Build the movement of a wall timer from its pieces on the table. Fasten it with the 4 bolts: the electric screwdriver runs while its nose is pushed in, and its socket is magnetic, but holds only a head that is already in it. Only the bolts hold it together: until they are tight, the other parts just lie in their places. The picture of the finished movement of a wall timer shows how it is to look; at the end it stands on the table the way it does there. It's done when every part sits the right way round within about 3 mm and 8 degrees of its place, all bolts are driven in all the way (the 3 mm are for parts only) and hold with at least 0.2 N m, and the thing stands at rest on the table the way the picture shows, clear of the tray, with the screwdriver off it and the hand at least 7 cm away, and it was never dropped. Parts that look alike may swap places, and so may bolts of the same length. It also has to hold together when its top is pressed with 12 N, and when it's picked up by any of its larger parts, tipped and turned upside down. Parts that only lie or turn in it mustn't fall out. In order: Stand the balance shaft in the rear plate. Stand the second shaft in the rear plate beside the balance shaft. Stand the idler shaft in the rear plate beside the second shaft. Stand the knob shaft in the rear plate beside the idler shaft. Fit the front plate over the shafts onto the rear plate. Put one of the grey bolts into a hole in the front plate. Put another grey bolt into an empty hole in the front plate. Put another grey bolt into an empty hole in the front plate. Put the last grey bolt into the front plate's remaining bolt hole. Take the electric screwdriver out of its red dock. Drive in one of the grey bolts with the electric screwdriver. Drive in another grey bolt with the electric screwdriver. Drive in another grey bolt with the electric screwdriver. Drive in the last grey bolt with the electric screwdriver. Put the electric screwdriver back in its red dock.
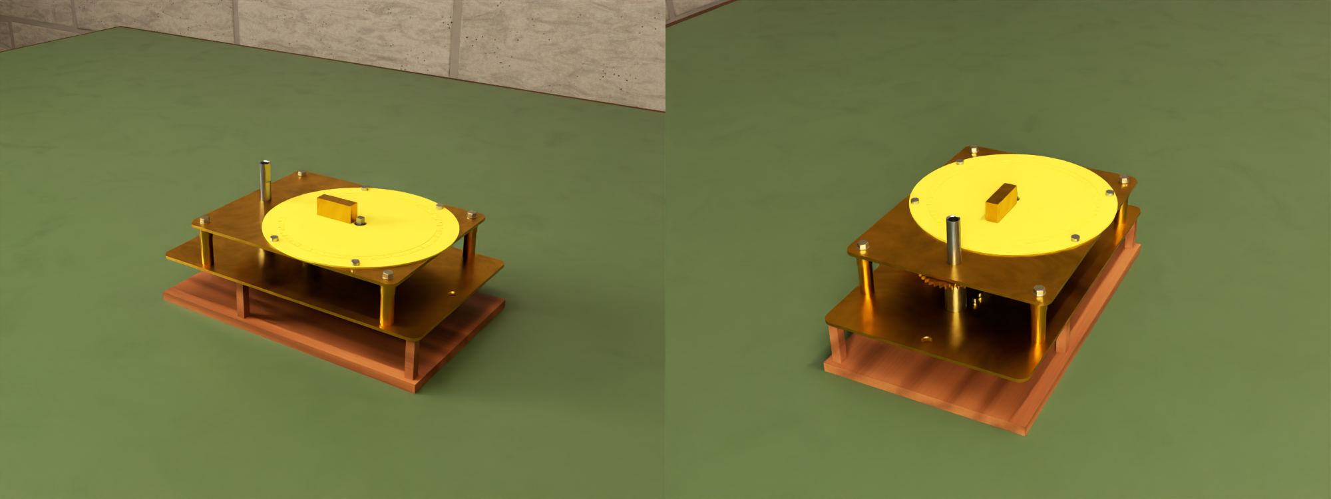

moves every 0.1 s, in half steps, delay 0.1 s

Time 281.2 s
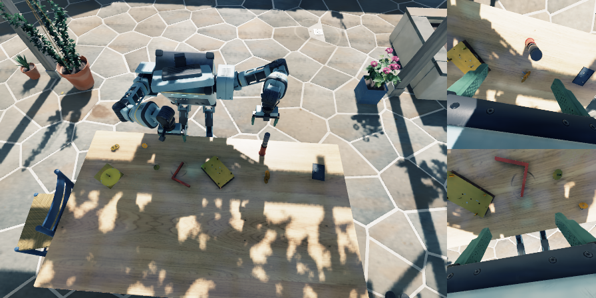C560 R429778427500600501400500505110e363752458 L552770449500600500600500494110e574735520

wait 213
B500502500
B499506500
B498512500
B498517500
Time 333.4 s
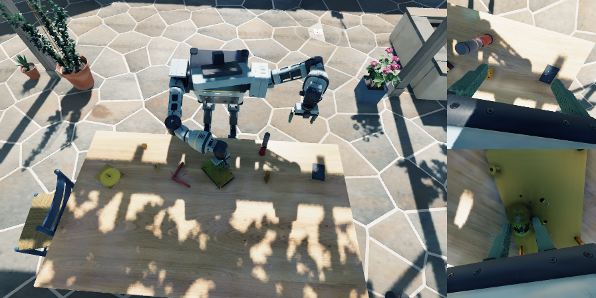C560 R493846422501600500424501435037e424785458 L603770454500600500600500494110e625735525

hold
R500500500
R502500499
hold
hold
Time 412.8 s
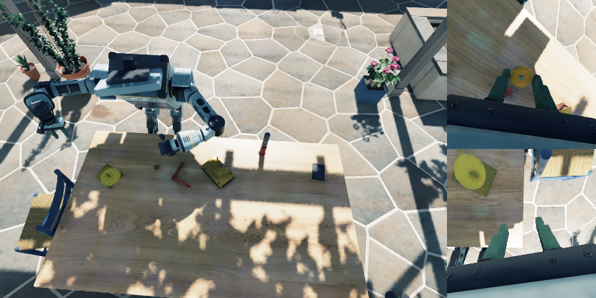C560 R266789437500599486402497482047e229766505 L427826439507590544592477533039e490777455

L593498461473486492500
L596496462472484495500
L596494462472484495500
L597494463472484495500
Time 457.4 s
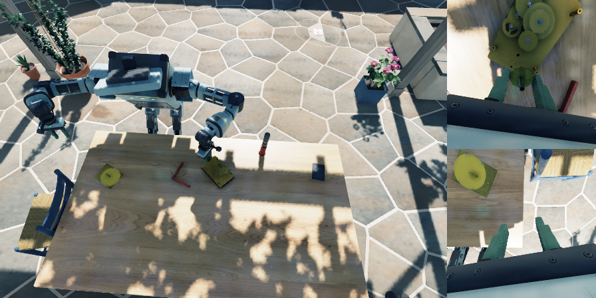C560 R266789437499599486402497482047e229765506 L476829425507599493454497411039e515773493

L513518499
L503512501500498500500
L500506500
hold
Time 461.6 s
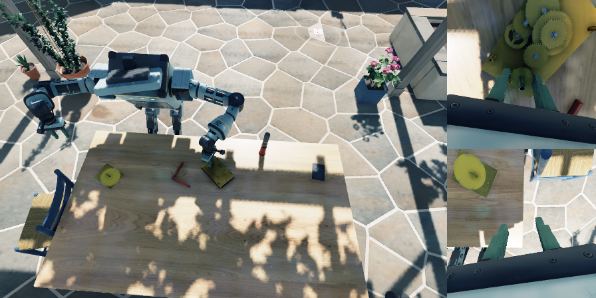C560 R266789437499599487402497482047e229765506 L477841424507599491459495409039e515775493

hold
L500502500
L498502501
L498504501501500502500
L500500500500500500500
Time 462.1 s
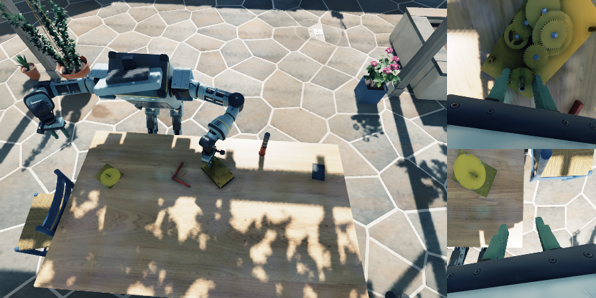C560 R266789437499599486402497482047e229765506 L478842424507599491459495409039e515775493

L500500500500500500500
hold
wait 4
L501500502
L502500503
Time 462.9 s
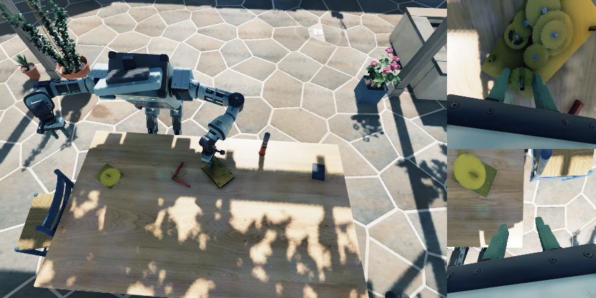C560 R266789437499599487402497482047e229765506 L478842424507599491459495409039e515775493

hold
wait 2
L502500499
hold
L500500500
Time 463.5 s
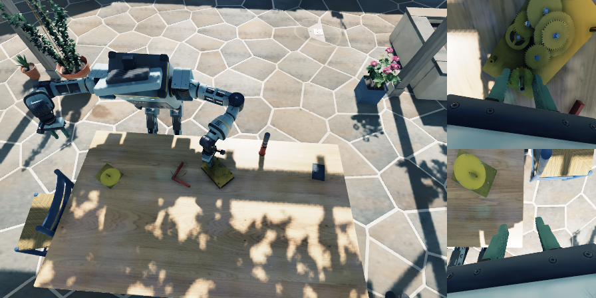C560 R266789437499599487402497482047e229765506 L478842424507599491459495409039e515775493

L498500501
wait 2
L498500501
hold
L499500498
L499500498501500502500
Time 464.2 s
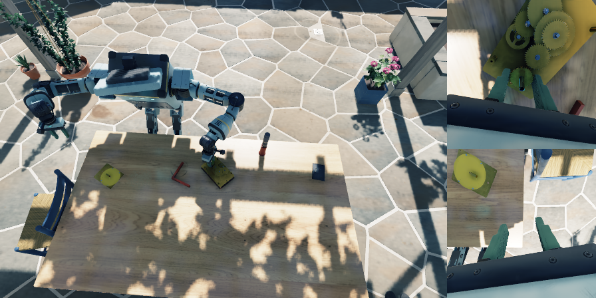C560 R266789437499599487402497482047e229765506 L478842425507599491459495409039e515775493

hold
L502500499
hold
hold
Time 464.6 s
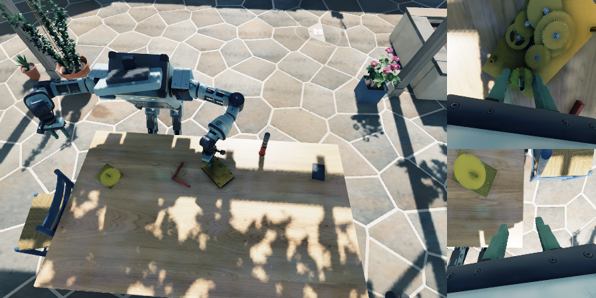C560 R266789437499599487402497482047e229765506 L478842424506599492459495409039e515775493

hold
L500502500
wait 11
L500500500499498503500
L500500500498498504500
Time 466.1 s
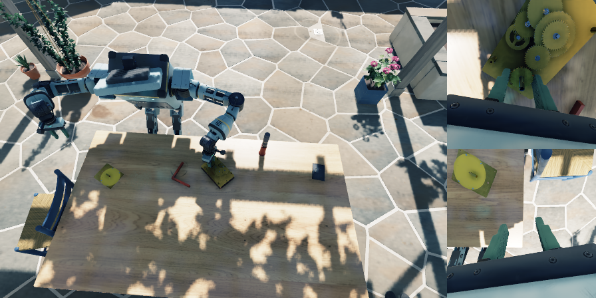C560 R266789437499599487402497482047e229765506 L478842424506599492459495409039e515775494

hold
hold
L499500498501500502500
hold
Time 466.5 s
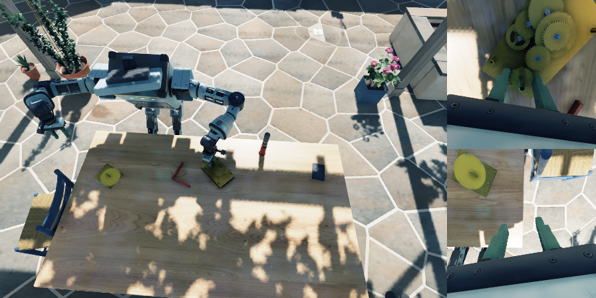C560 R266789437499599487402497482047e229765506 L478842424504600491460494409039e515775494

hold
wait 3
L499500498500500500515
L499500498500500500508
hold
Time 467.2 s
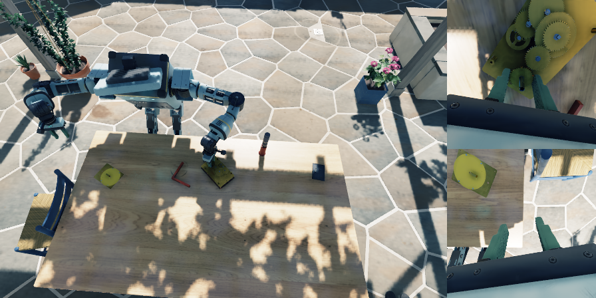C560 R266789437499599487402497482047e229765506 L478842424504600492460494409050e515775494

hold
hold
hold
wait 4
L500496500
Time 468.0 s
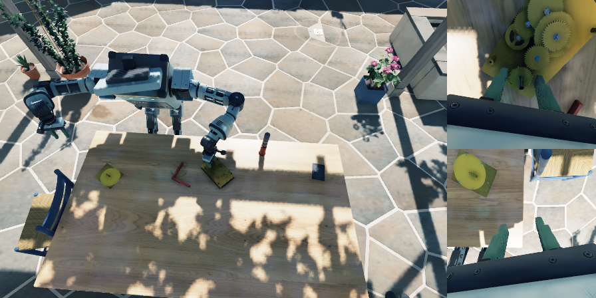C560 R266789437499599487402497482047e229765506 L478842424504600491460494409047e515775494

L501490502
L501480502
L499470503
L499462503
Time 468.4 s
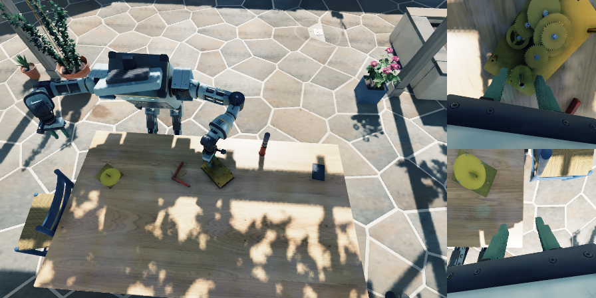C560 R266789437499599487402497482047e229765506 L478838425504600491460494409047e515775495

L501460502
L500468500
L498480501
hold
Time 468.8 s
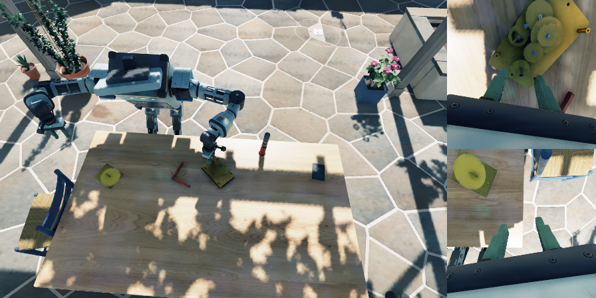C560 R266789437499599487402497482047e229765506 L478831425504600491460494409047e516773495

hold
L500500500
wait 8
L504500495500506500500
L509498488503516501500
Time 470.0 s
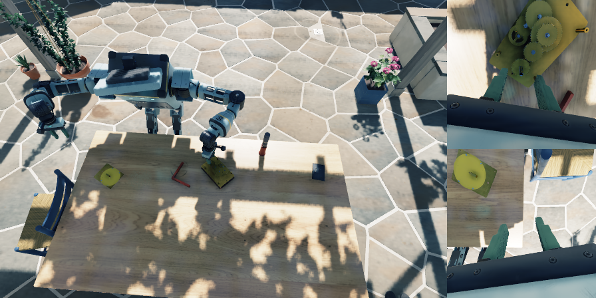C560 R266789437499599487402497482047e229765506 L478831425504600491458494409047e516773495

L518500478508532502500
L525500472511546503500
L527506471509546504500
L523514475508538502500
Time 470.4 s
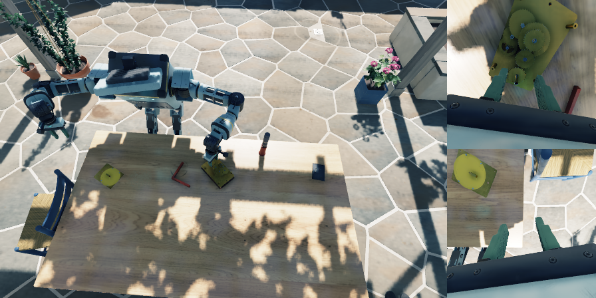C560 R266789437499599487402497482047e229765506 L483831419500600497434498425047e514774491

L513526483505526502500
L505534493503514501500
L502530499
L501522502
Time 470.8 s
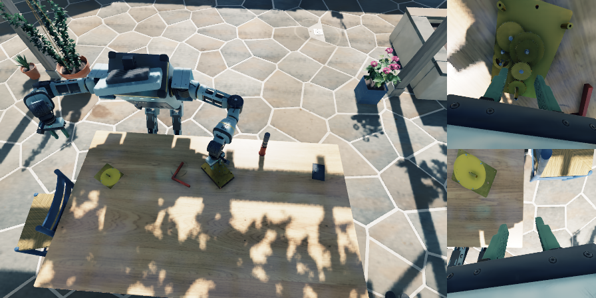C560 R266789437499599487402497482047e229765506 L485837417499600500425500434047e513776488

L501512502
hold
hold
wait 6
L500504500500502500500
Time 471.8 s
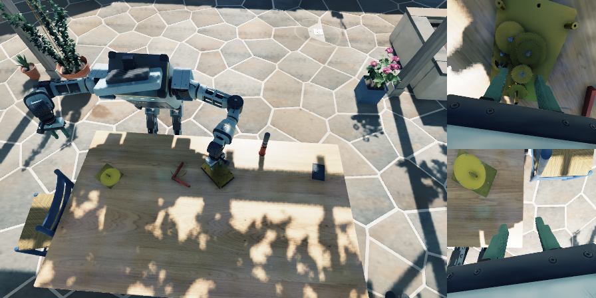C560 R266789437499599487402497482047e229765506 L485839417499600500425499433047e513776489

L500508500
L500512500
L499514498
L499512498
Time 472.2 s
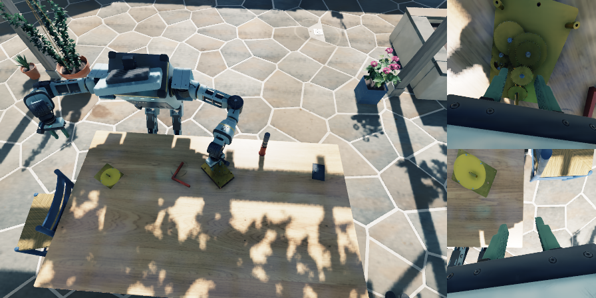C560 R266789437499599487402497482047e229765506 L485841417499600500425499434047e513777488

hold
hold
L500500500500500500460
L500500500500500500460
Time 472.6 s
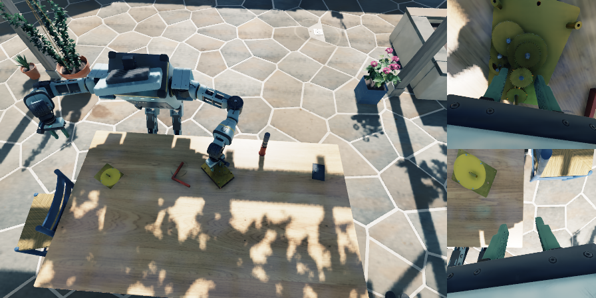C560 R266789437499599487402497482047e229765506 L485842417499600500425499434040e513777488

L500500500500500500460
hold
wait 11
L502500499502500503500
L502498499504500507500
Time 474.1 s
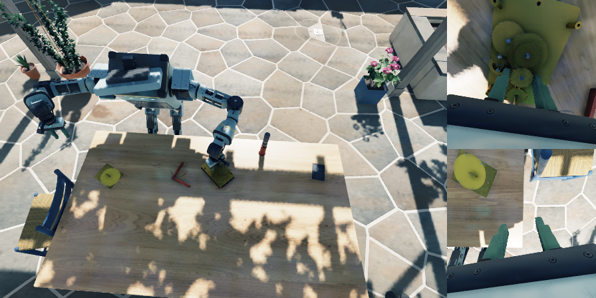C560 R266789437499599487402497482047e229765506 L485842417498600500425499434039e513777488

L502498499503500505500
hold
L502500499
hold
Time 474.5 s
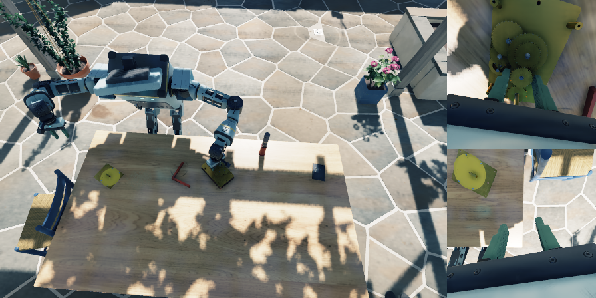C560 R266789437499599487402497482047e229765506 L485841417496600502425498434039e513777488

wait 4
L502500499
hold
hold
L500502500497500499500
L500502500496500498500
L501502502
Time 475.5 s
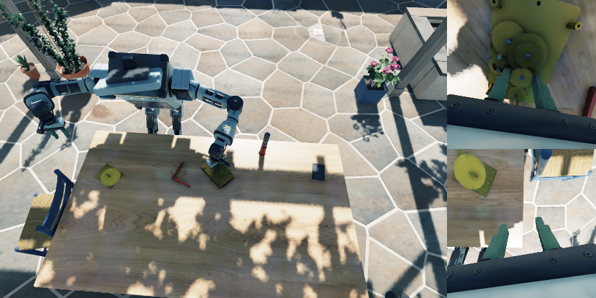C560 R266789437499599486402497482047e229765506 L485841417497600501425498434039e513777488

hold
hold
hold
hold
L500500500499500498514
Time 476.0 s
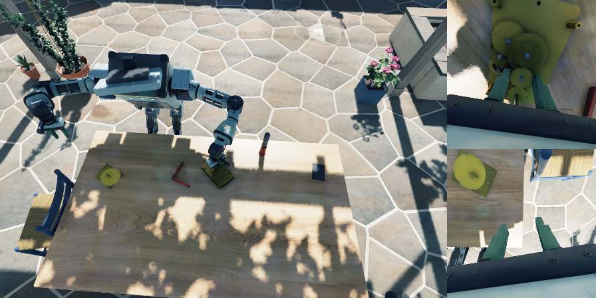C560 R266789437499599487402497482047e229765506 L485841417497600500425498434039e513777489

L500500500499500498507
hold
hold
hold
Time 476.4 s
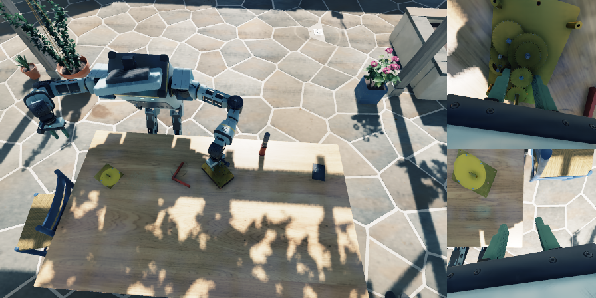C560 R266789437499599487402497482047e229765506 L485842417498600500425498434039e513777489

hold
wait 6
L500498500
L500496500
L500488500
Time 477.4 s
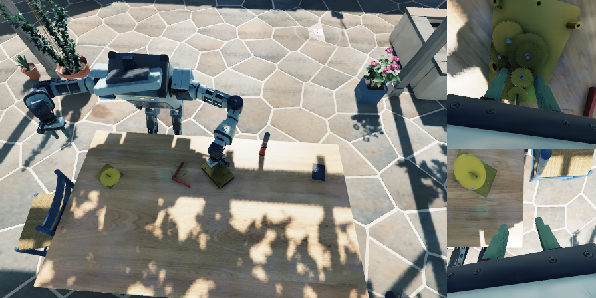C560 R266789437499599487402497482047e229765506 L485841417498600500425498434046e513777489

L500478500
L500470500
L500464500
L500464500e501486502
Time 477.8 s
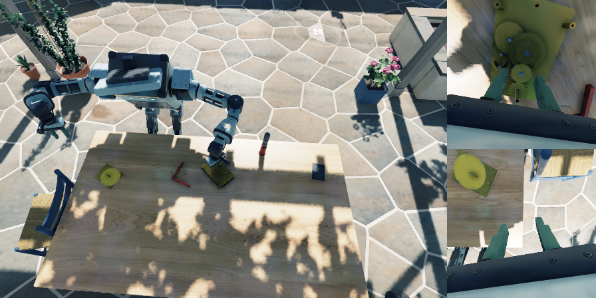C560 R266789437499599487402497482047e229765506 L485836417498600500425498434046e513776489

L502470499
L502482499
L500492500
hold
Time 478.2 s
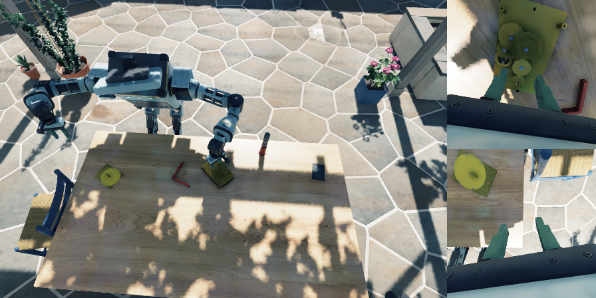C560 R266789437499599487402497482047e229764506 L485831417498600500425498434046e514774489

L500500500
hold
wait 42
L500494500
L500482500
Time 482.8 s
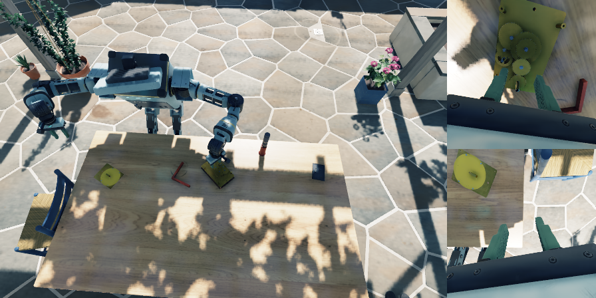C560 R266789437499599487402497482047e229764506 L485831417498600500425498434046e514774489

L500472500
L498464501
L498470501
hold
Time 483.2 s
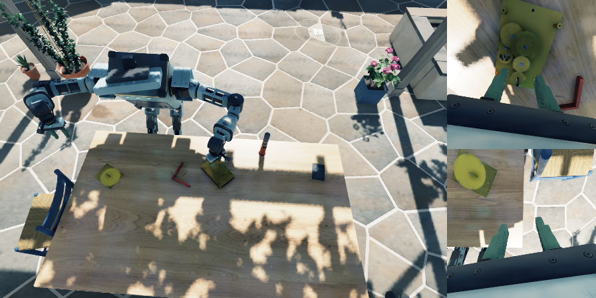C560 R266789437499599487402497482047e229764506 L485824417498600500425498434046e514773489

L500498500
hold
hold
B500499500
B500495500
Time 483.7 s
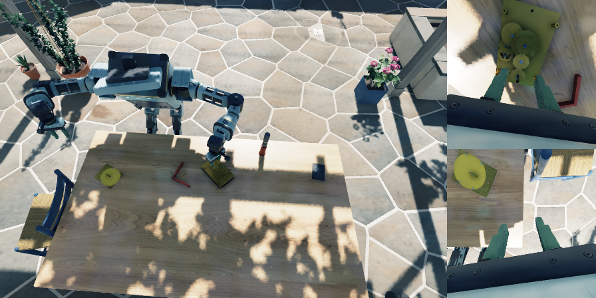C560 R266789437499599487402497482047e229764506 L485823417498600500425498434046e513773489

B500488500
B500481501
B501476501
B501471501
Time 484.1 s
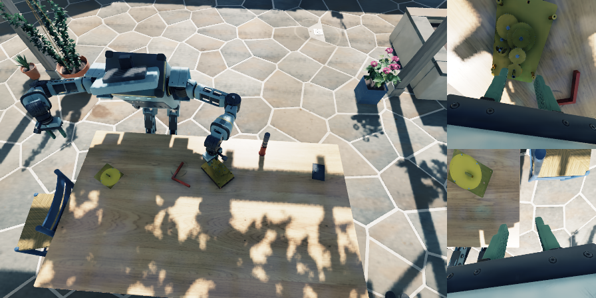C560 R259789437499599486402497482047e222764506 L478823417498600500425498434046e506773490

L500500500 B501468501
B501466501
B501466501
B500467501
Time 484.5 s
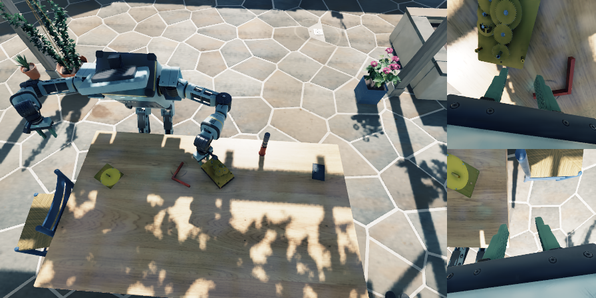C560 R245789437500599486402497482047e208764506 L464823418498600500425498434046e492773490

B500470501
B501474501
B501479501
B500485500
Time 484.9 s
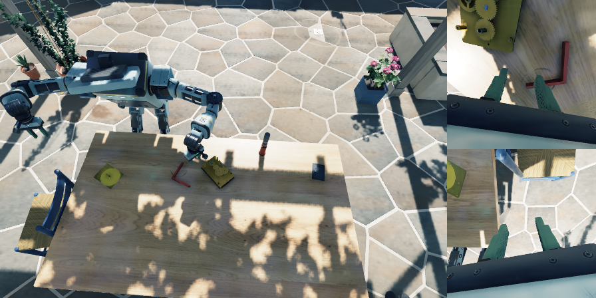C560 R233789438500599486402497481047e196764506 L452823419498600500425498434046e481773491

B500492500
hold
hold
hold
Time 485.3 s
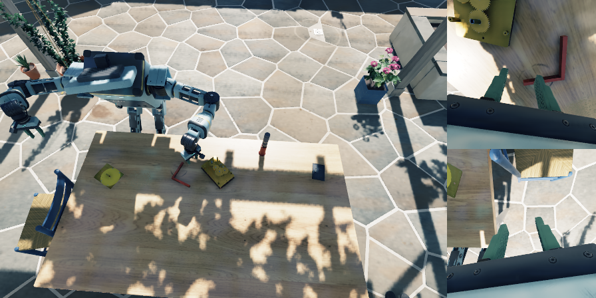C560 R232789438500599487402497481047e194764506 L451823419498600500425498434046e479773492

hold
hold
hold
hold
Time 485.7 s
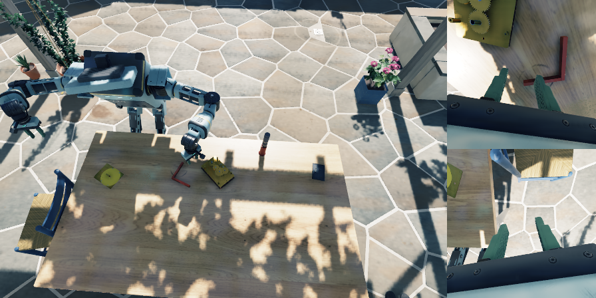C560 R232789438500599487402497481047e194764506 L451823419498600500425498434046e479773492

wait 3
L500500500500500500480
L493500499500494500500
L481502499500486500500
L461502497500476500500
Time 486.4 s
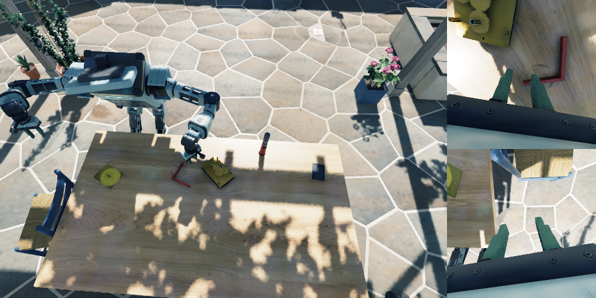C560 R232789438500599486402497481047e194764506 L450823419498600500427498431026e478773491

L443500498500464500500
L427498498502450499500
L416500497503440501500
L410502496501438502500
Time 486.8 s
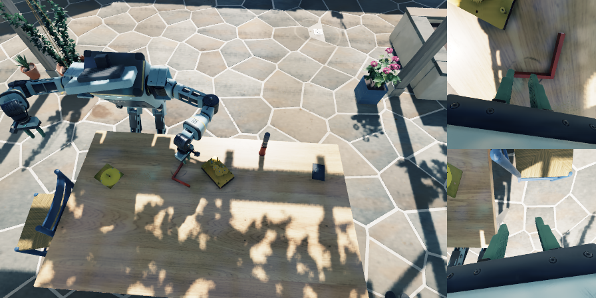C560 R232789438500599487402497481047e194764506 L437823419498600500451499413026e475775484

L409504494500438500500
L410504491502438499500e467504445
L410504491503436501500
L411502493501434502500
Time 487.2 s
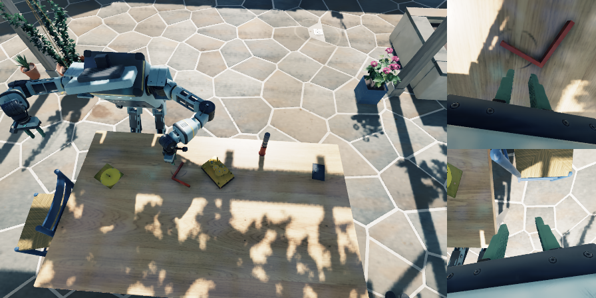C560 R232789438499599487402497481047e194765506 L417824417498600500495500400026e468776472

L414500494500438500500
L414498494500438500500
L409496494501436502500
L411496493503436501500e443500448
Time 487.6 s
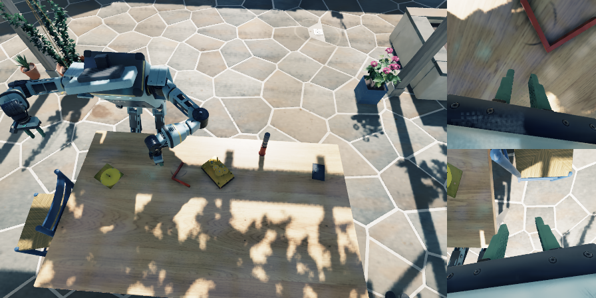C560 R232789438499599487402497481047e194764506 L398824415498600499541500409026e458778461

L413500492503438501500
L411502493500436500500
L409506494500434500500
L410504491500436500500
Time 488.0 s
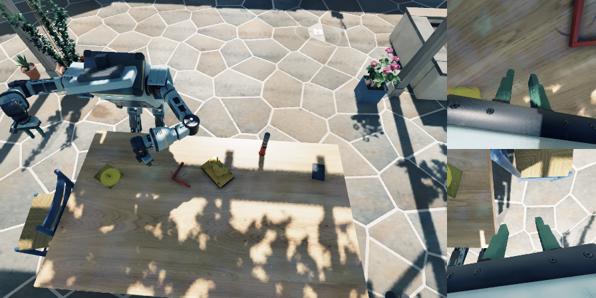C560 R232789438499599487402497481047e194764506 L379824414499600499579501438026e444779450

L413502489501438502500
L413502489501438502500e426498466
L409502490500436500500
L407500491500436500500
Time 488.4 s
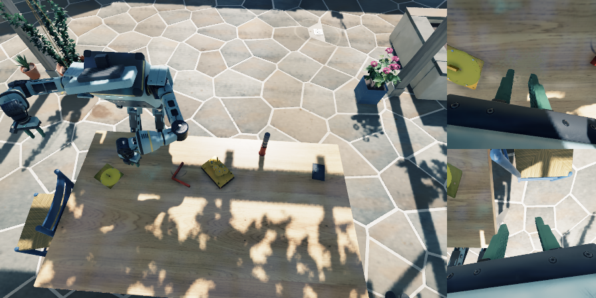C560 R232789438499599487402497481047e194764506 L360825411499600500598501480026e427780442

L410500491500438500500
L411498493500438500500
L408494497498436501500
L409494499498436501500e417492492
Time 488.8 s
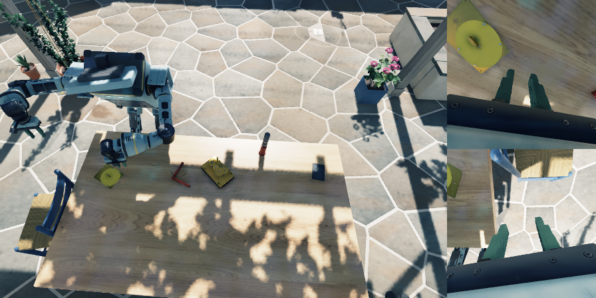C560 R232789438499599487402497481047e194764506 L340824409499600500596501527026e408780438

L417496499501438502500
L419500495501440502500
L415504493500440500500
L425512494500448500500
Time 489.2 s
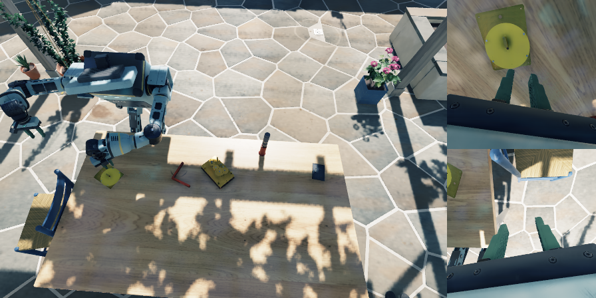C560 R232789438499599487402497481047e194765506 L322824408499600500574501567026e390779438

L444516495498460501500
L469518497498476501500
L486516499498488501500
L495512498
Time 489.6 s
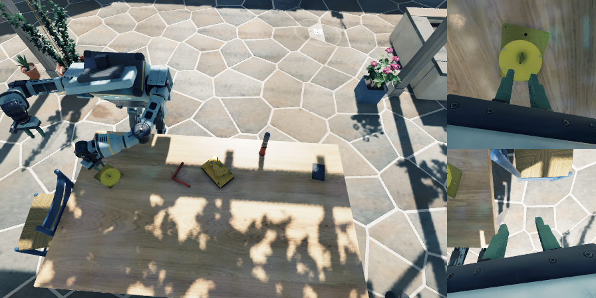C560 R232789438500599487402497481047e194765506 L311827407499600500554501584026e381781440

L497504499500500500500
hold
hold
hold
